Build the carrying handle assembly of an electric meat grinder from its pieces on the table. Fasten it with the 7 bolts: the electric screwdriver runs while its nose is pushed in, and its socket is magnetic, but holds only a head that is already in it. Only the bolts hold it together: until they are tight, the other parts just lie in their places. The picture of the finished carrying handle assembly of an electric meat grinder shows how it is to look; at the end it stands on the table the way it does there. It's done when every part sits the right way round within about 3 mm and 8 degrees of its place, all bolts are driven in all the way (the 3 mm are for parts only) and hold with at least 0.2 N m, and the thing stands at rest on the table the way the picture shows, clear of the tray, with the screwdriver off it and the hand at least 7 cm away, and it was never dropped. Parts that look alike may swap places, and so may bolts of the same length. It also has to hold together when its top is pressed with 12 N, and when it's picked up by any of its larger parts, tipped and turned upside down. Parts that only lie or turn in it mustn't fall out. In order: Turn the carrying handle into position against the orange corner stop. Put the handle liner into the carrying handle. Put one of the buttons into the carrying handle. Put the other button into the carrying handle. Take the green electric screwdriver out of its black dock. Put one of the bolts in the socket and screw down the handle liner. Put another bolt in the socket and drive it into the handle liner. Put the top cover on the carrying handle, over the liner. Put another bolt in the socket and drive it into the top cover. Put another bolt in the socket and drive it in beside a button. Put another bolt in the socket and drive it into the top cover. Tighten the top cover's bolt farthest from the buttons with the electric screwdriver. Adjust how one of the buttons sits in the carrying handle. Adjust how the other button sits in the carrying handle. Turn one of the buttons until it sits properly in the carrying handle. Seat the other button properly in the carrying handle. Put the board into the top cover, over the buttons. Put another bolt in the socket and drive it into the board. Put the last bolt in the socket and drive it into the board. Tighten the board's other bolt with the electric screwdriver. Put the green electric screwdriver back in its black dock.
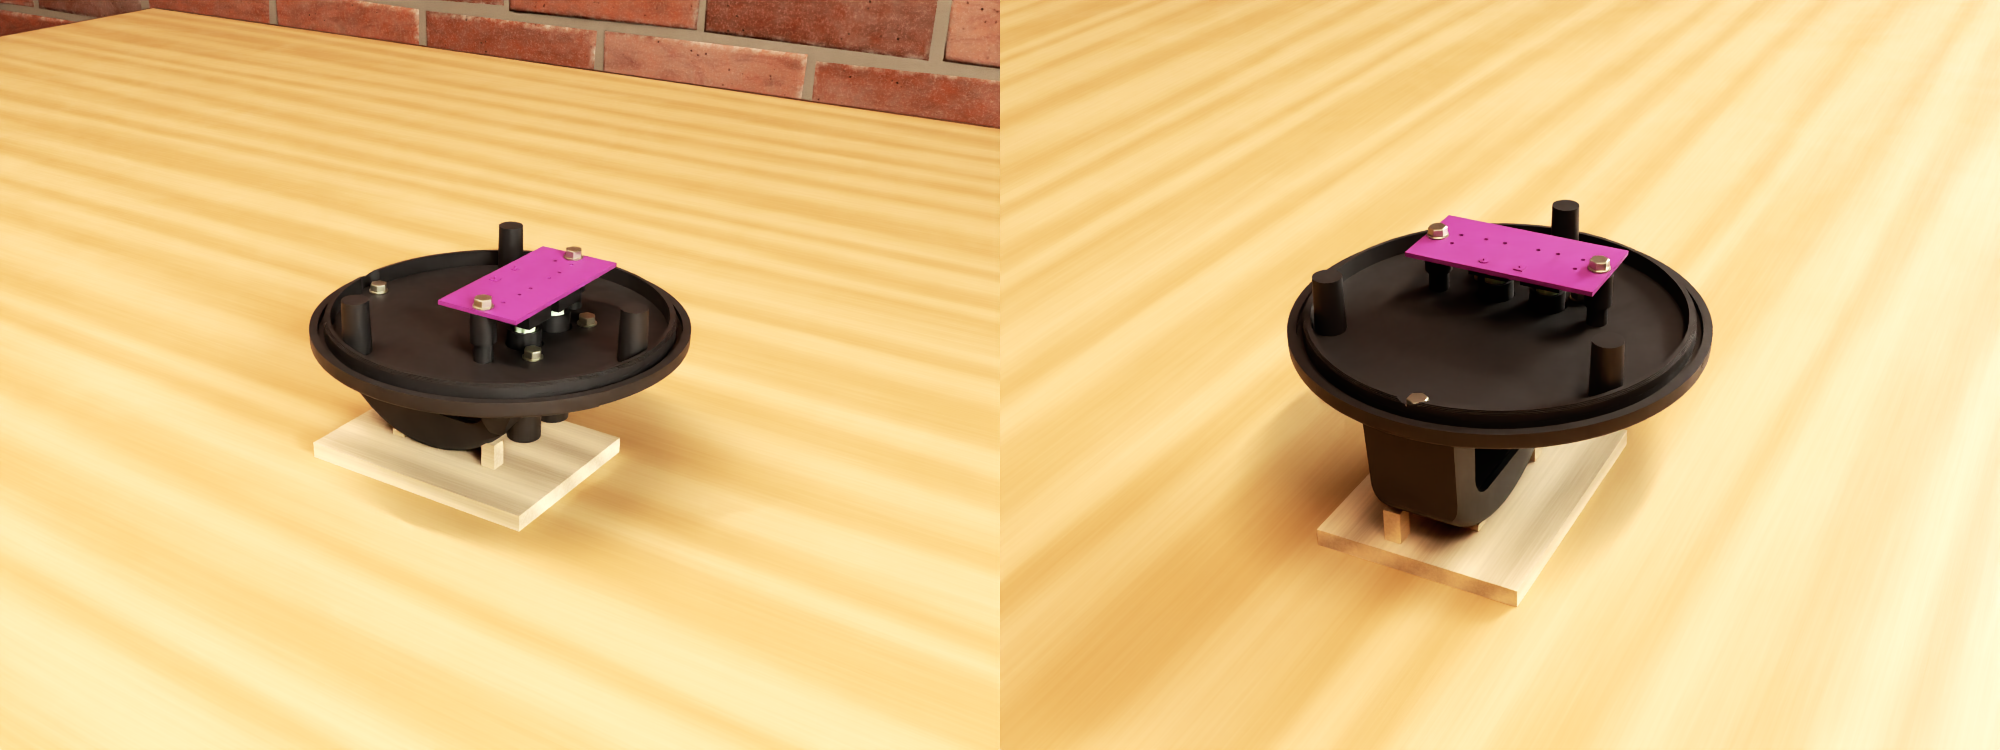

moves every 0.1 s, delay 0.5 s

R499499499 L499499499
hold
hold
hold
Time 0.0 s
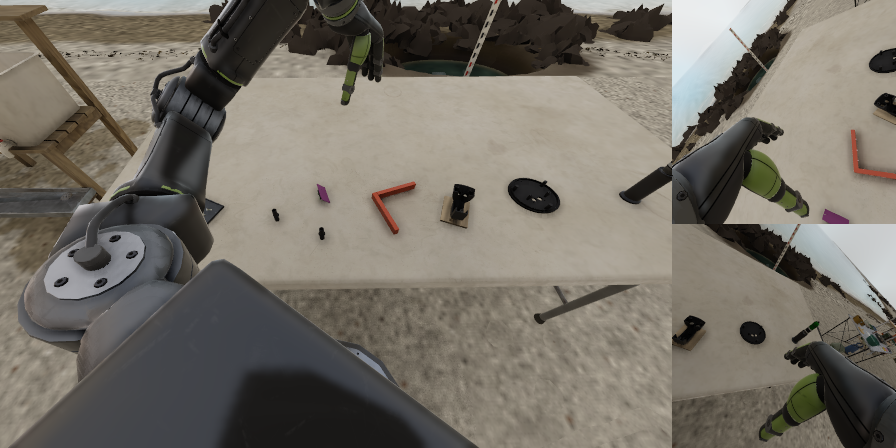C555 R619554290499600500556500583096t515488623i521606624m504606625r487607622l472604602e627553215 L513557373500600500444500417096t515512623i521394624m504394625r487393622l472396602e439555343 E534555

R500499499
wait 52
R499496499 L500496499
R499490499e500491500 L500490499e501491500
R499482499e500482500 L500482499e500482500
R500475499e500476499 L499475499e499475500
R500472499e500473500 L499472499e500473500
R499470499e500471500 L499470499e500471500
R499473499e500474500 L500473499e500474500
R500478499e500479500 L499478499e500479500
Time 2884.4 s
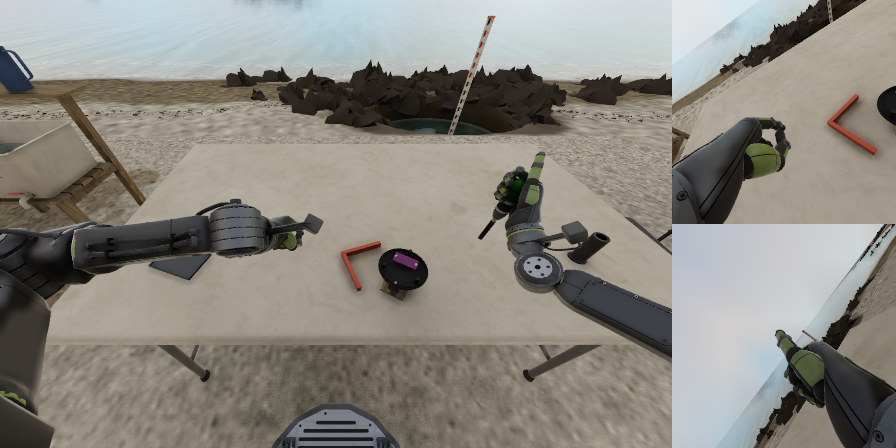C545 R586571363445478581583478550000t565596580i522543578m505534568r489530564l472543573e630574251 L470607335515599501503500400000t532422594i529390622m506460564r490462559l478462555e389564290 E500545

L449495507500505503500
L450495507500505503500
L452497508500505502500
L452497508500505502500
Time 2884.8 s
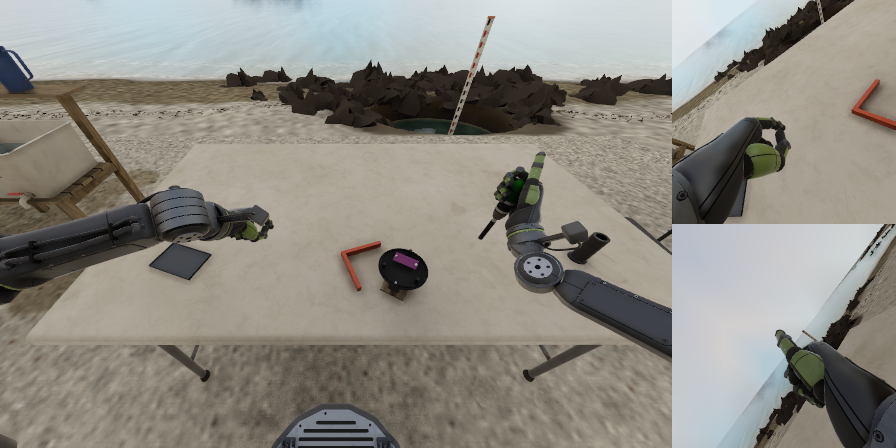C545 R586571363445478581583478550000t565596580i522543578m505534568r489530564l472543573e630574251 L450605339511599499495500400000t532422594i529390622m506460564r490462559l478462555e377560275 E500545

L451496508501505503500
L451496509501505503500
L452497510501505503500
L453497509501505503500
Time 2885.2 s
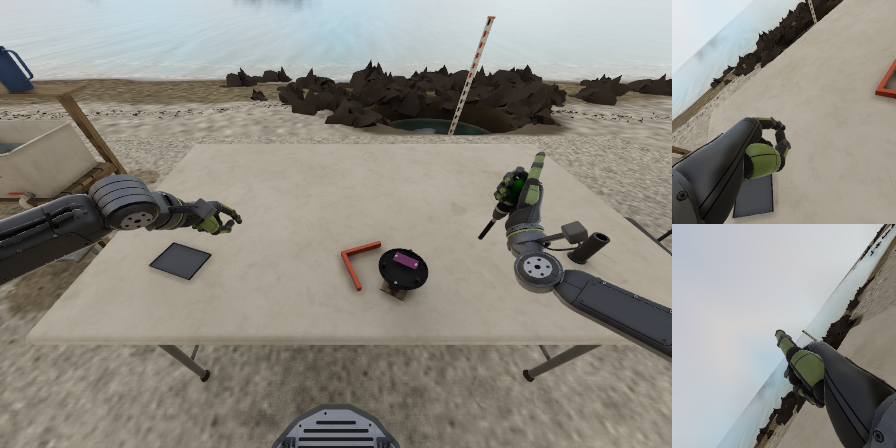C545 R586571363445478581583478550000t565596580i522543578m505534568r489530564l472543573e630574251 L429603343507600498487499401000t532422594i529390622m506460564r490462559l478462555e371557262 E500545

L457496507500505503500
L469496504500504502500
L482498502
L492499500
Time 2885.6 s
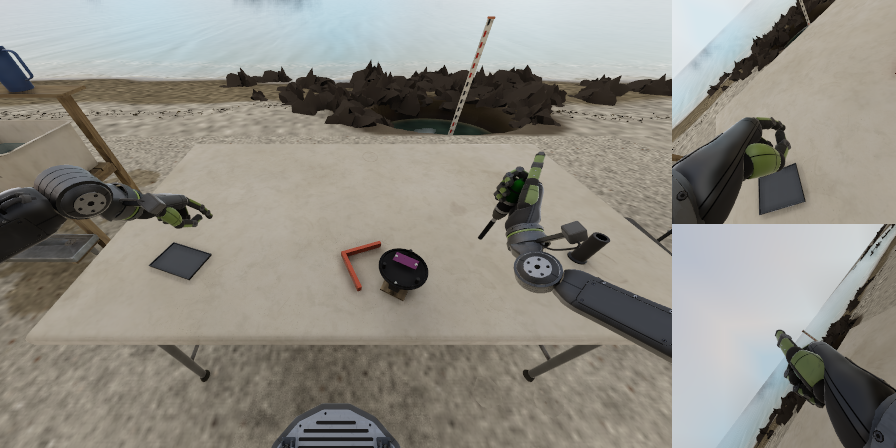C545 R586571363445478581583478550000t565596580i522543578m505534568r489530564l472543573e630574251 L407602347503600499480500402000t532422594i529390622m506460564r490462559l478462555e369556255 E500545

hold
hold
hold
hold
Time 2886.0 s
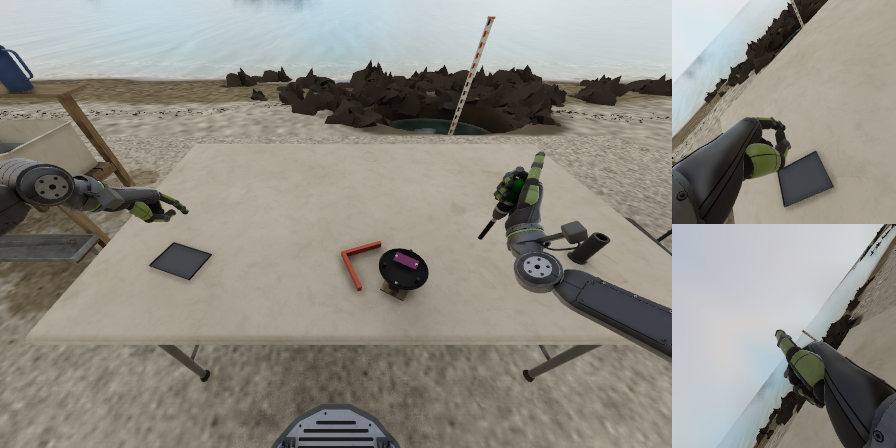C545 R586571363445478581583478550000t565596580i522543578m505534568r489530564l472543573e630574251 L394601350501600499474499403000t532422594i529390622m506460564r490462559l478462555e369556254 E500545

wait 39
B500498500
B501491500
B503483500
B505474500
B506465499
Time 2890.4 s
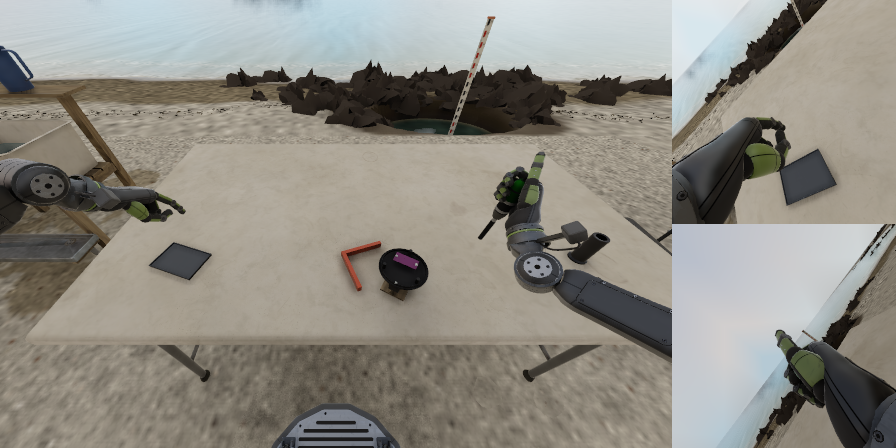C545 R586571363445478581583478550000t565596580i522543578m505534568r489530564l472543573e630574251 L393601350500600499475499403000t532422594i529390622m506460564r490462559l478462555e369556254 E500545

B508457499
B509451499
B509446499
B510441499
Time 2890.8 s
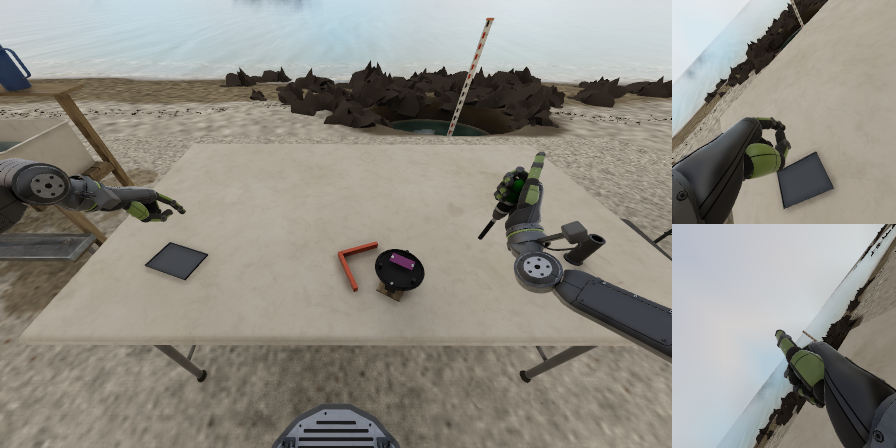C545 R591573364444478580582478552000t565596580i522543578m505534568r489530564l472543573e637576254 L398604348501600499476499403000t532422594i529390622m506460564r490462559l478462555e376558251 E500545

B511438499
B512435499
B512433499
B512433499
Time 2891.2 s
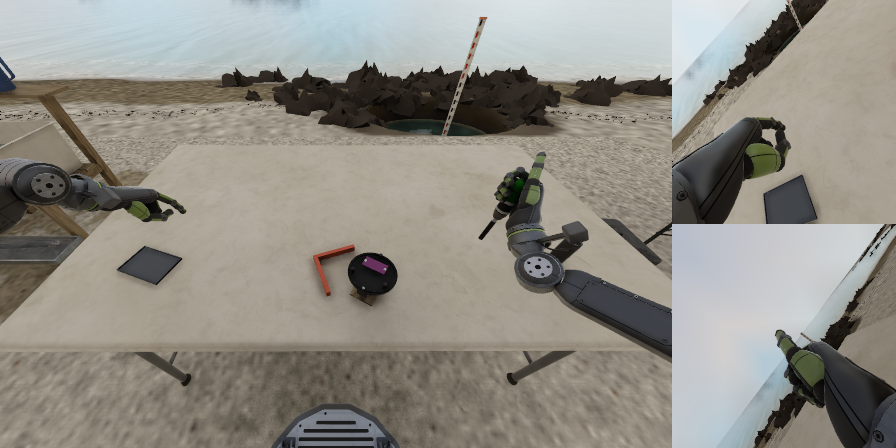C545 R593573364446479582584478549000t565596580i522543578m505534568r489530564l472543573e635575252 L400603353501600499474499404000t532422594i529390622m506460564r490462559l478462555e374557257 E500545

B511434499
B511436499
B510439499
B510444499
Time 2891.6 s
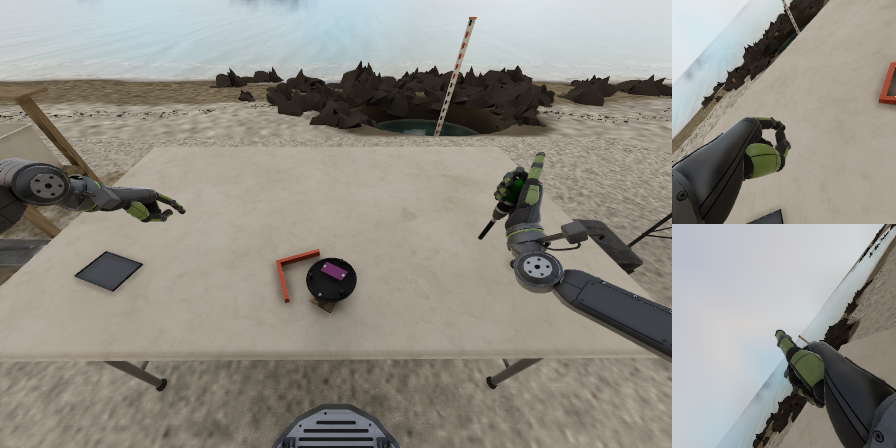C545 R592573365446479581584478550000t565596580i522543578m505534568r489530564l472543573e635576253 L399603353501600499474499403000t532422594i529390622m506460564r490462559l478462555e374557257 E500545

B509449499
B508455499
B506463499
B505471499
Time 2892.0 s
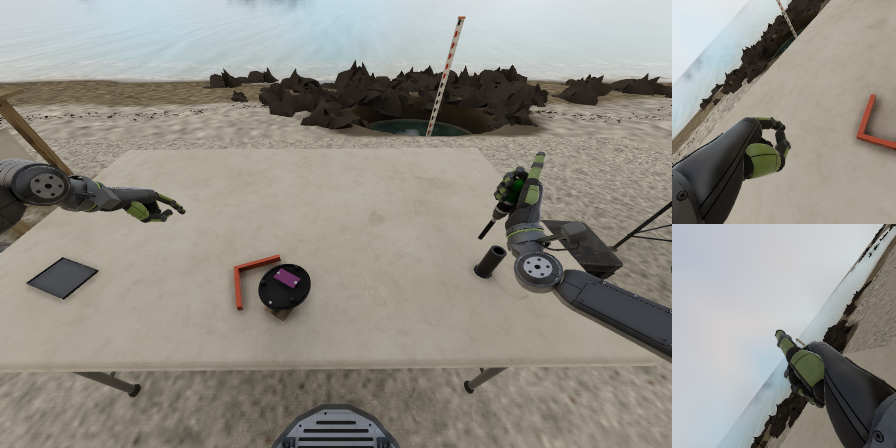C545 R592572365446478581584478550000t565596580i522543578m505534568r489530564l472543573e635575253 L399603352500600499474499403000t532422594i529390622m506460564r490462559l478462555e374557256 E500545

B504479500
L497500499 B502487500
hold
hold
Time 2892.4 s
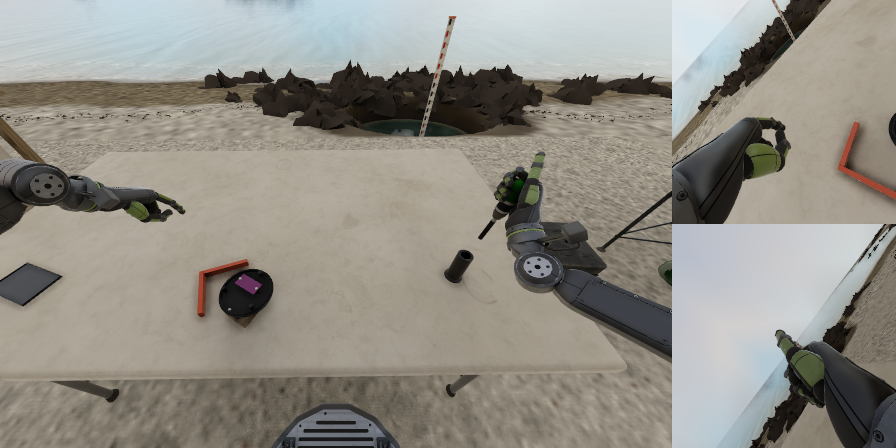C545 R590573362446478581584478550000t565596580i522543578m505534568r489530564l472543573e632575250 L396603350500600499474499403000t532422594i529390622m506460564r490462559l478462555e371557254 E500545

hold
hold
hold
hold
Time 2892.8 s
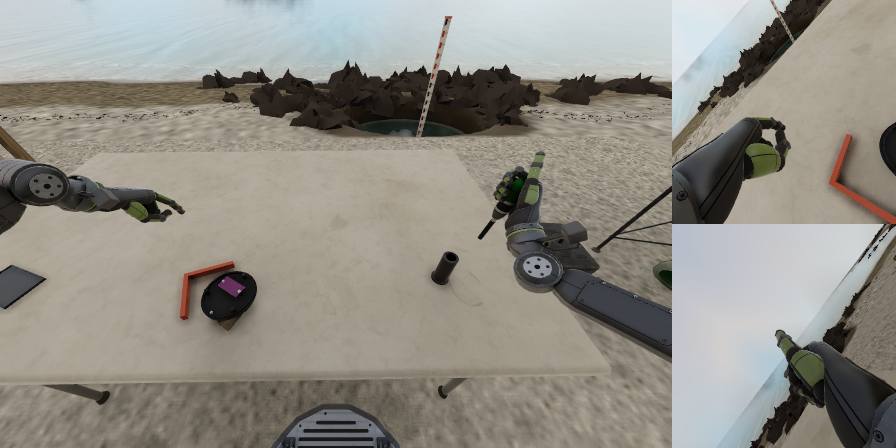C545 R588572361446478582584478550000t565596580i522543578m505534568r489530564l472543573e630574249 L394602350500600499474499404000t532422594i529390622m506460564r490462559l478462555e368556254 E500545

hold
hold
hold
hold
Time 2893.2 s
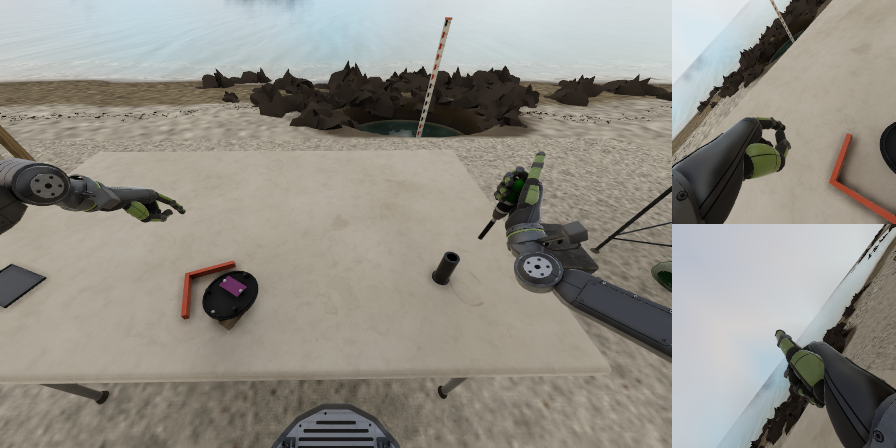C545 R588572362446478582584478549000t565596580i522543578m505534568r489530564l472543573e630575250 L394603352501600499473499404000t532422594i529390622m506460564r490462559l478462555e369557256 E500545

hold
hold
hold
hold
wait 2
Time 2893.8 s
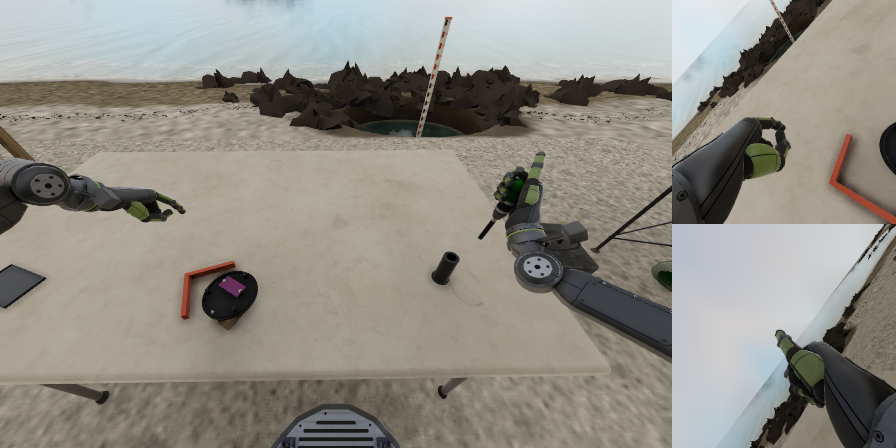C545 R585573361445478581583478551000t565596580i522543578m505534568r489530564l472543573e629576249 L392603347500600499475499403000t532422594i529390622m506460564r490462559l478462555e368557251 E500545

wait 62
R499498498500498500500
R497498495499494500500
R492498490499486499500
R485497485499477499500
R482496483499473499500
R481496483498472499500
R480497483498471498500
R480498483498470498500
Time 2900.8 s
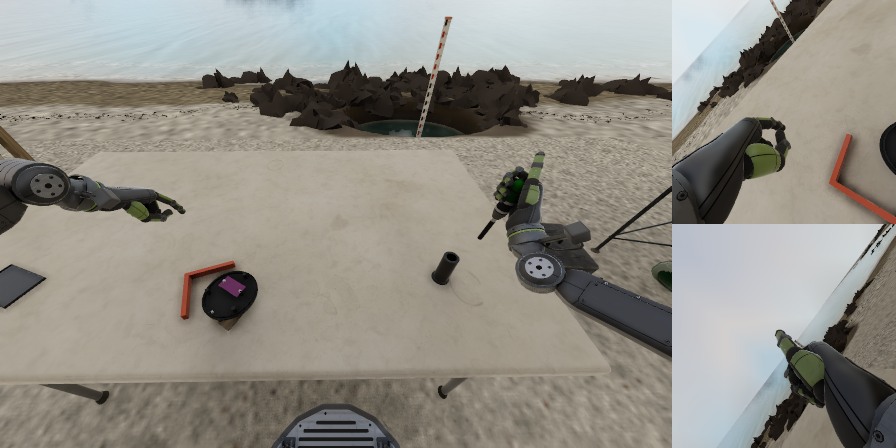C545 R584573360440479577580478556000t565596580i522543578m505534568r489530564l472543573e630573247 L392603347500600499475499403000t532422594i529390622m506460564r490462559l478462555e368557251 E500545

R479498483498470498500
R476498482499469498500
R476500482499469498500
R478506484499473498500
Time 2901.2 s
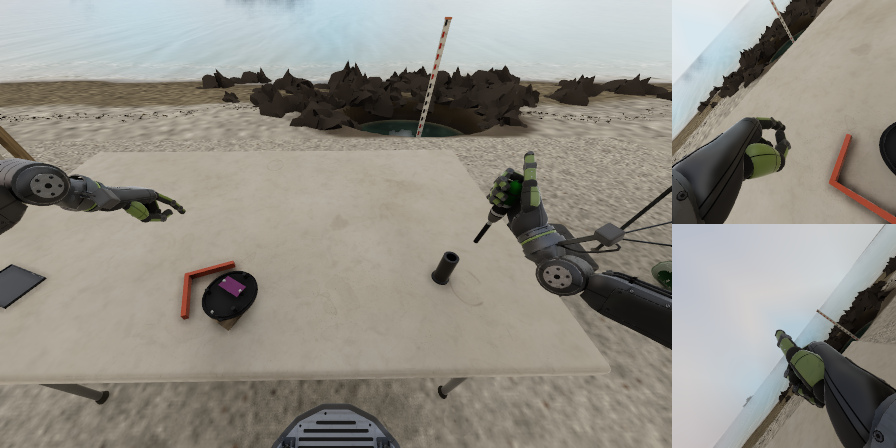C545 R575572352415480548552479583000t565596580i522543578m505534568r489530564l472543573e632567244 L392603347500600499475499403000t532422594i529390622m506460564r490462559l478462555e368557251 E500545

R483512487499479498500e494507519
R490519491500487498500
R496523495501494499500
R498524497
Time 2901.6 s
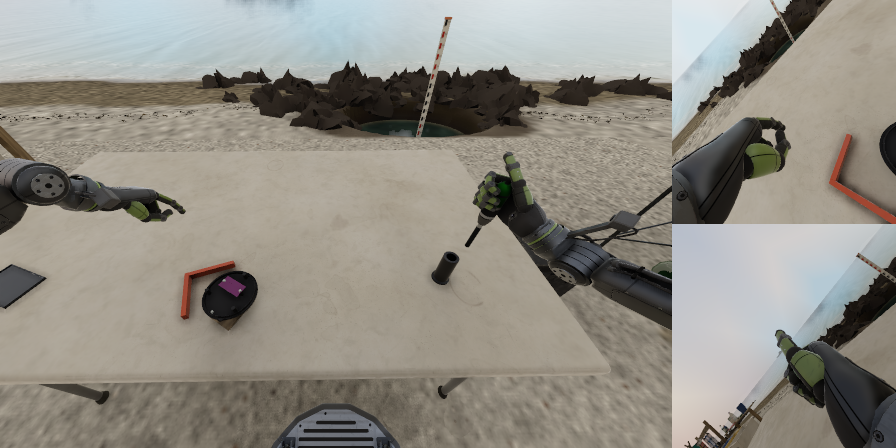C545 R565571343402483507511479597000t565596580i522543578m505534568r489530564l472543573e631568249 L392603347500600499475499403000t532422594i529390622m506460564r490462559l478462555e368557251 E500545

R499521498
R500518499
R501517499
R501515499
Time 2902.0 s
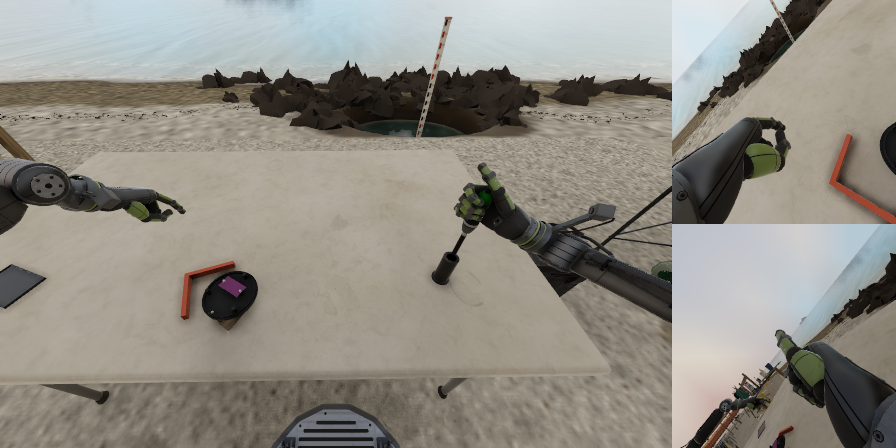C545 R559579338403485482485481597000t565596580i522543578m505534568r489530564l472543573e629573255 L392603347500600499475499403000t532422594i529390622m506460564r490462559l478462555e368557251 E500545

R501514499
R501514499
R500513499
R500509499
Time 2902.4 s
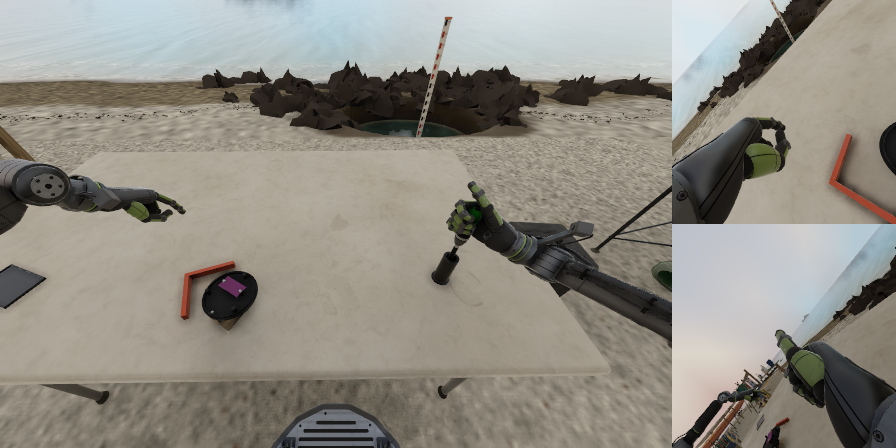C545 R559588338403484481484480597000t565596580i522543578m505534568r489530564l472543573e627577257 L392603347500600499475499403000t532422594i529390622m506460564r490462559l478462555e368557251 E500545

R499505499
R500502499
hold
hold
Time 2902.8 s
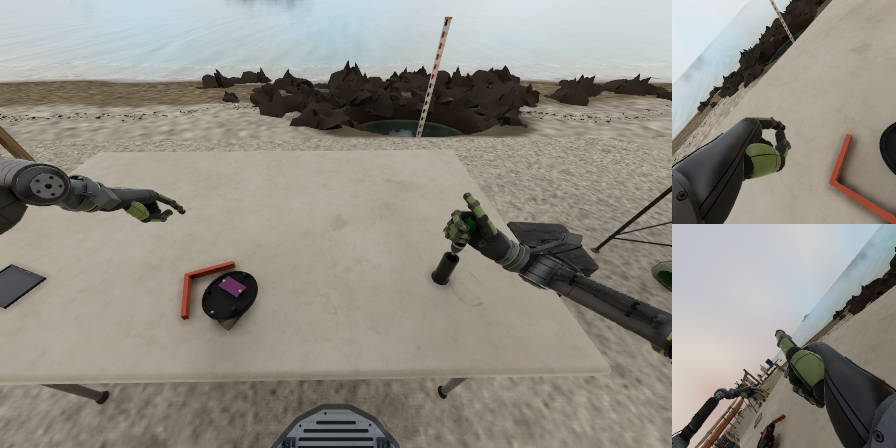C545 R559595338403484481484480597000t565596580i522543578m505534568r489530564l472543573e626580258 L392603347500600499475499403000t532422594i529390622m506460564r490462559l478462555e368557251 E500545

R500498499
hold
hold
hold
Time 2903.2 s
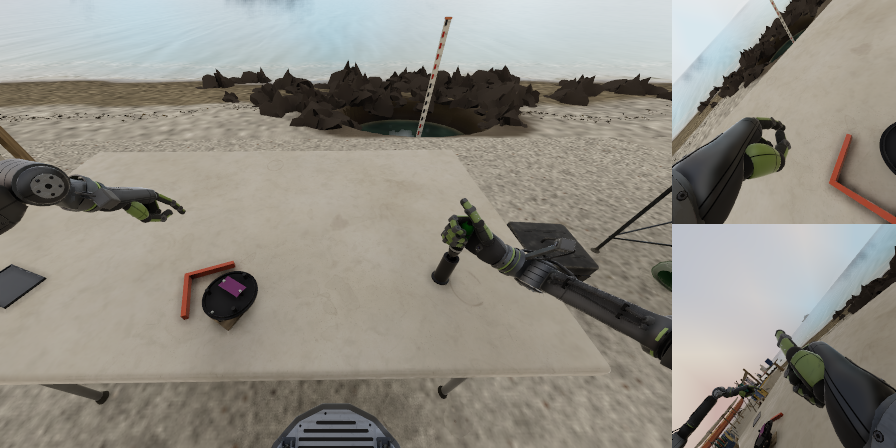C545 R559597338403484481484480597000t565596580i522543578m505534568r489530564l472543573e625581258 L392603347500600499475499403000t532422594i529390622m506460564r490462559l478462555e368557251 E500545

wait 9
R500499499
R500500499
R501501499
R501502500
R501503500
R501503500
R501504499
R500504499
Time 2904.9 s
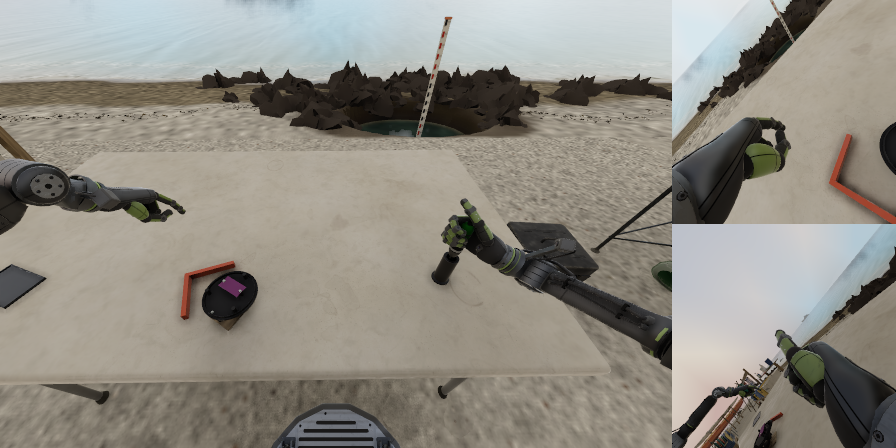C545 R559598338403484481484480597000t565596580i522543578m505534568r489530564l472543573e625581258 L392603347500600499475499403000t532422594i529390622m506460564r490462559l478462555e368557251 E500545

R500503499
R500503500
R500504500
R500504499
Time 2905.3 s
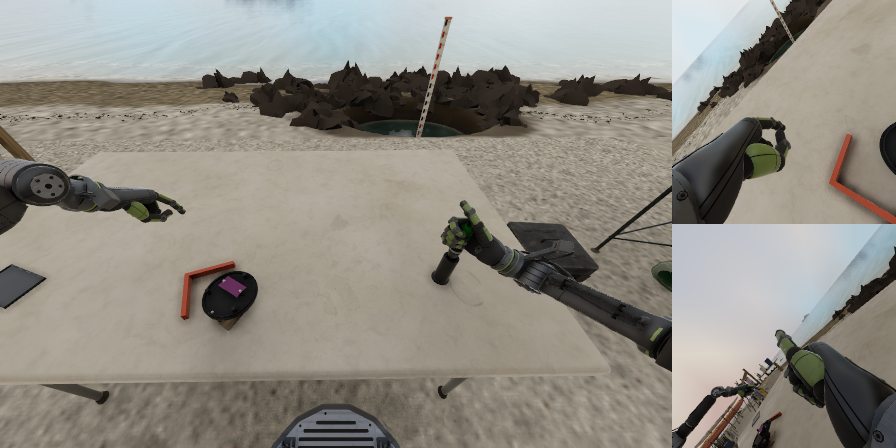C545 R560600338403485481485480597000t565596580i522543578m505534568r489530564l472543573e624582259 L392603347500600499475499403000t532422594i529390622m506460564r490462559l478462555e368557251 E500545

R501504499
R501503500
R500499499
R501498500
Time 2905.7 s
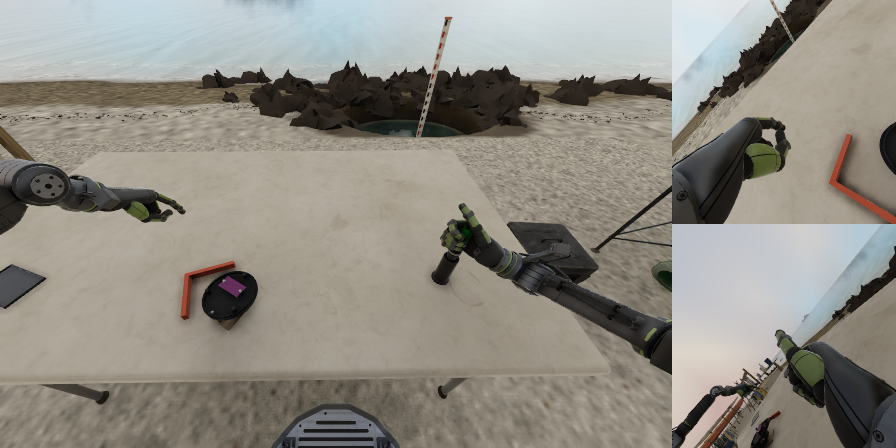C545 R560602338403484481484480597000t565596580i522543578m505534568r489530564l472543573e624583259 L392603347500600499475499403000t532422594i529390622m506460564r490462559l478462555e368557251 E500545

hold
hold
hold
hold
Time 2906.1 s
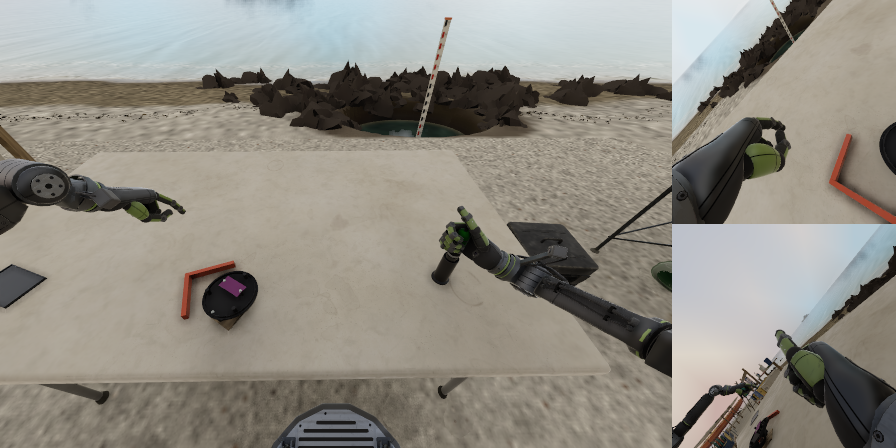C545 R560603338403485482485481597000t565596580i522543578m505534568r489530564l472543573e624584260 L392603347501600499475499403000t532422594i529390622m506460564r490462559l478462555e368557251 E500545

hold
Ri500500501m500502499r500502499l500501500
Ri500505509m500507514r500506511l499505506
Ri501521520m500527535r499524532l498515513
R500499500i501531521m500542537r498541536l496522515
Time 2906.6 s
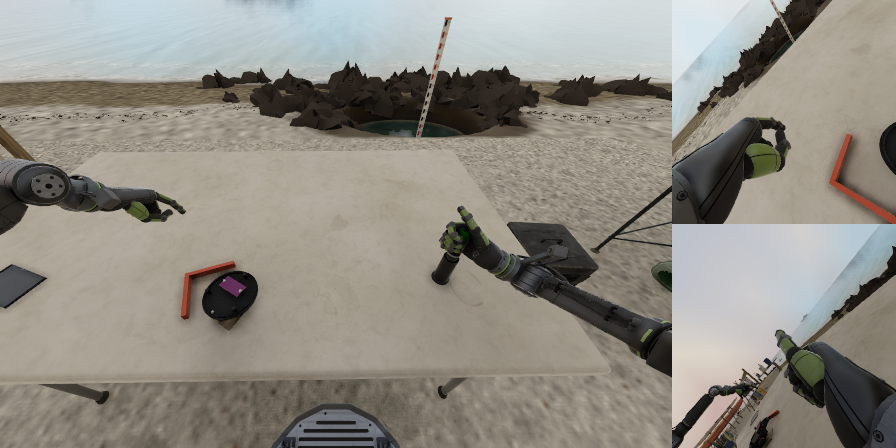C545 R560603338403484482485481597000t565596580i522543578m505534568r489530564l472543573e624584260 L392603347501600499475499403000t532422594i529390622m506460564r490462559l478462555e368557251 E500545

Ri501526516m500537526r498542528l497519511
Rm500525509r499523511l499511504
Ri501509503m500512503r499511503l500505501
hold
hold
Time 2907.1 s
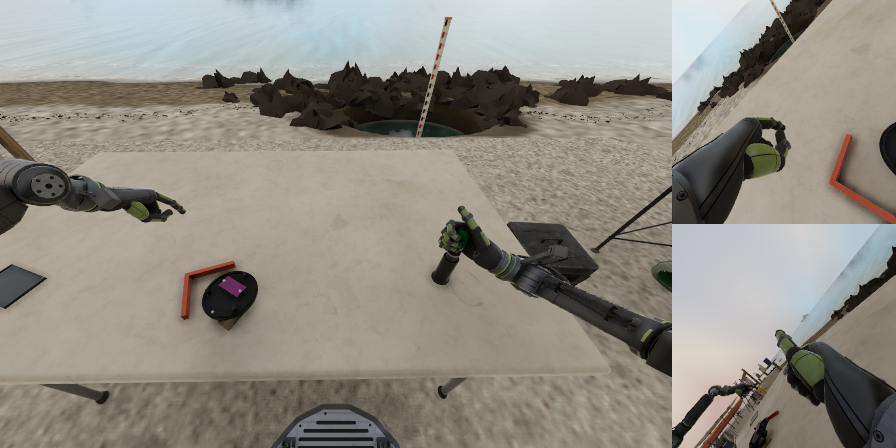C545 R560603338403485482485481597000t565596580i522555593m505549594r489543587l470552583e623584260 L392603347500600499475499403000t532422594i529390622m506460564r490462559l478462555e368557251 E500545

Ri500501500
hold
hold
hold
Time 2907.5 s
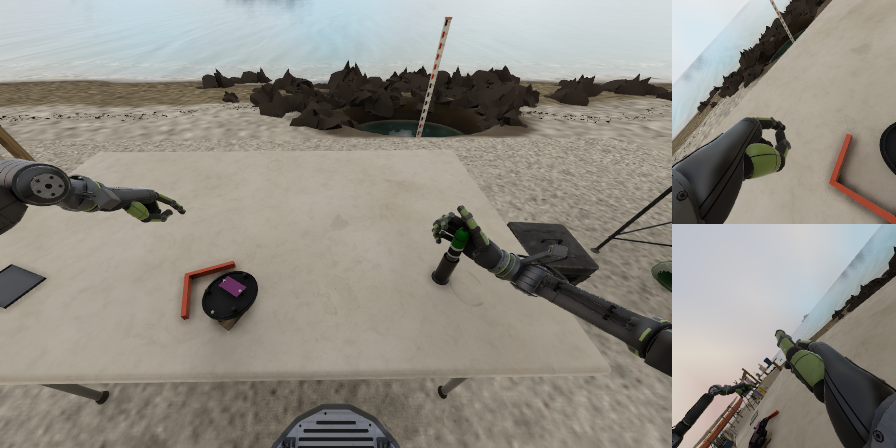C545 R560603338403485481484480597000t565596580i523578605m505582610r487577606l468568591e623584260 L392603347501600499475499403000t532422594i529390622m506460564r490462559l478462555e368557251 E500545

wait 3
R501499500
R503499501
R507499505
R512500510
R518500516
R525499522
R529496526
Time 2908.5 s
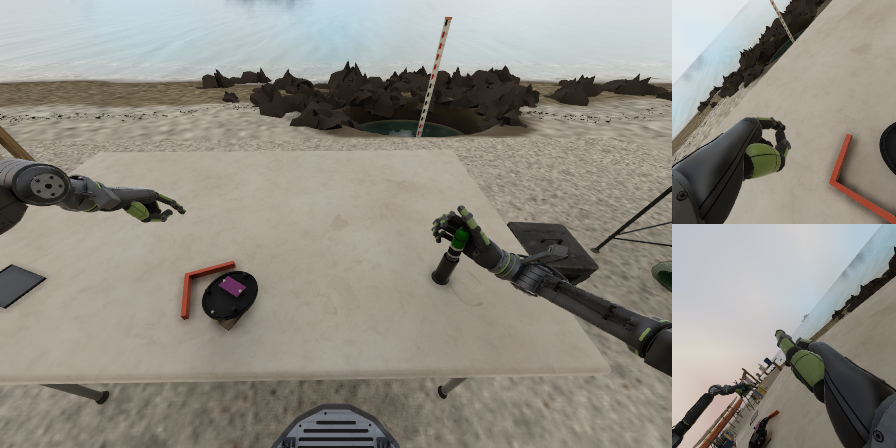C545 R560603339403485481484480597000t565596580i523580605m505584611r487578606l468569591e623584260 L392603347501600499475499403000t532422594i529390622m506460564r490462559l478462555e368557251 E500545

R530493528
R528486526
R523476521
R517472514
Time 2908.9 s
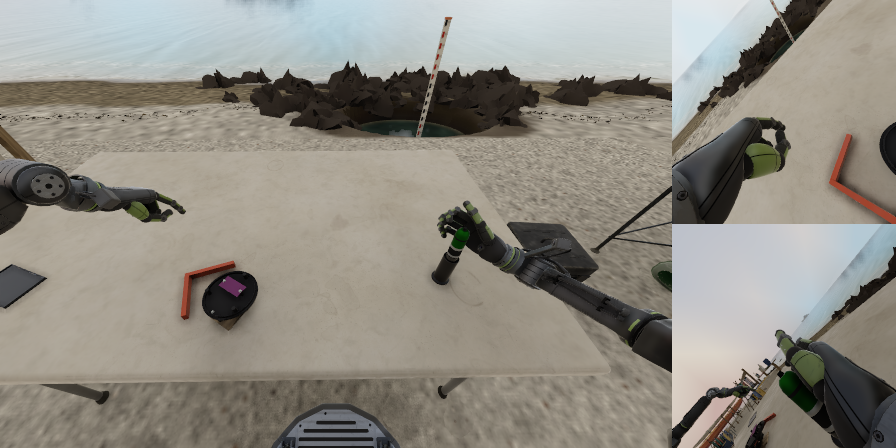C545 R568603346403485481484480597000t565596580i523580605m505584611r487578606l468569591e620585265 L392603347500600499475499403000t532422594i529390622m506460564r490462559l478462555e368557251 E500545

R511475509
R507484505
R503492502
hold
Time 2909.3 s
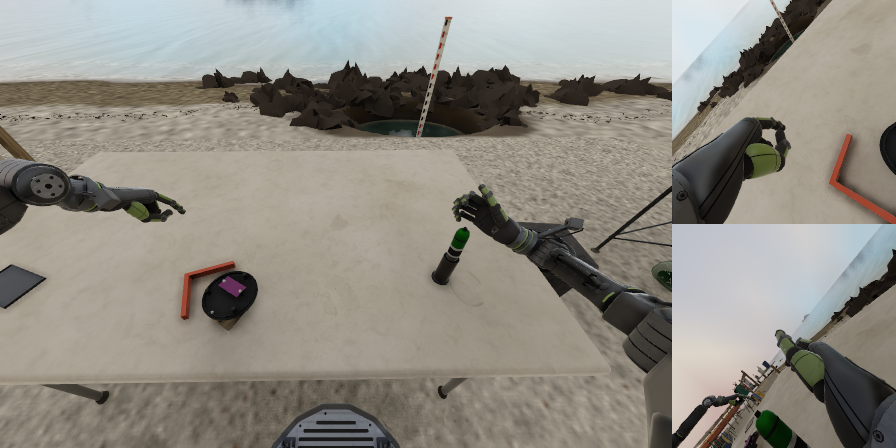C545 R580598357403485481484480597000t565596580i523580605m505584611r487578606l468569591e614585276 L392603347500600499475499403000t532422594i529390622m506460564r490462559l478462555e368557251 E500545

hold
hold
hold
hold
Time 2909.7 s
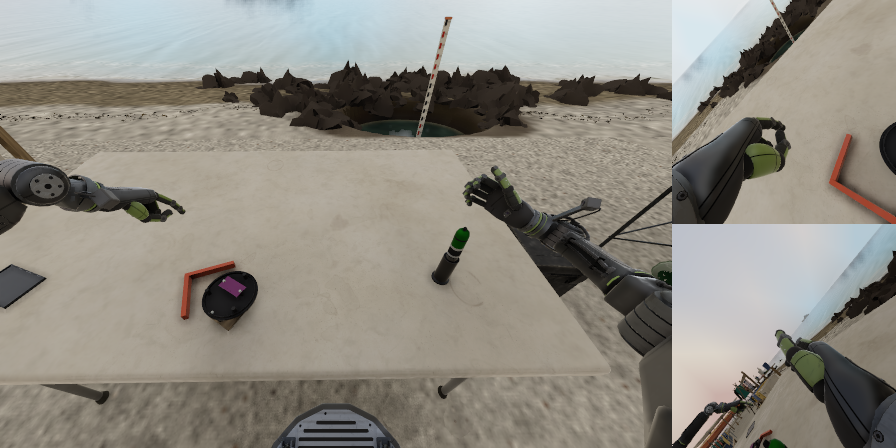C545 R583590360403485481484480597000t565596580i523580605m505584611r487578606l468569591e614582278 L392603347500600499475499403000t532422594i529390622m506460564r490462559l478462555e368557251 E500545

hold
hold
hold
hold
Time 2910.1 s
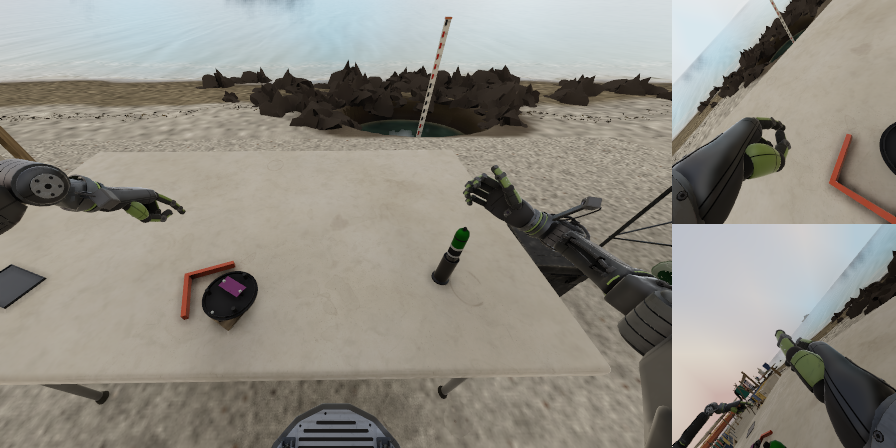C545 R583590360403485481484480597000t565596580i523580605m505584611r487578606l468569591e614582278 L392603347500600499475499403000t532422594i529390622m506460564r490462559l478462555e368557251 E500545

hold
hold
hold
hold
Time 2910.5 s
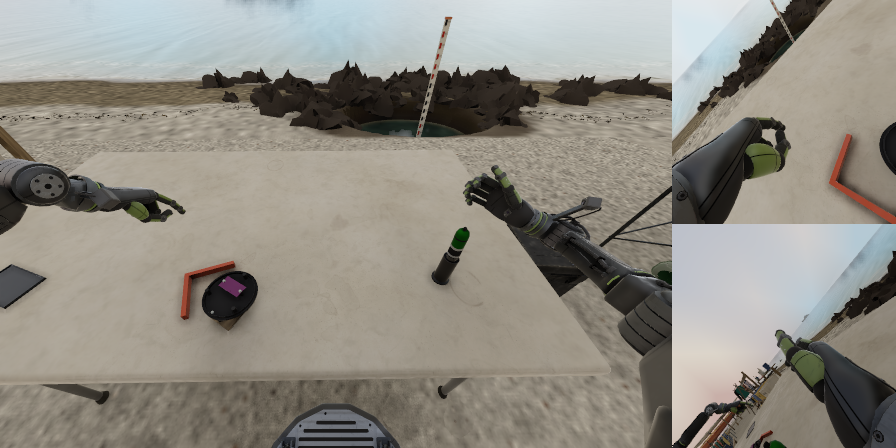C545 R583590360403485481484480597000t565596580i523580605m505584611r487578606l468569591e614582278 L392603347500600499475499403000t532422594i529390622m506460564r490462559l478462555e368557251 E500545

done
